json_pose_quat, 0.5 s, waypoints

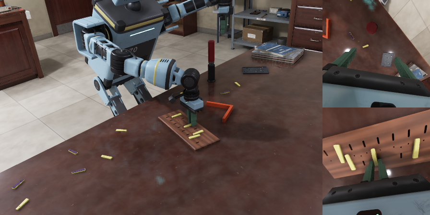R 671 -176 25, 0 0 -100, -97 24 0, 13. L 470 319 292, 0 -1 -100, -50 86 0, 110. Base. Camera 1442 -1006 731, -67 57 -48, 68 73 -8
{"right": {"position": [0.671, -0.176, 0.025], "rotation": [0.002, 0.615, -0.789, -0.001], "gripper": 0.013}, "left": {"position": [0.470, 0.319, 0.292], "rotation": [0.003, 0.260, -0.966, 0.003], "gripper": 0.110}, "base": [0.000, 0.000, 0.000]}

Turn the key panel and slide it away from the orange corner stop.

{"right": {"position": [0.665, -0.180, 0.025], "rotation": [0.000, 0.574, -0.819, -0.001], "gripper": 0.000}}
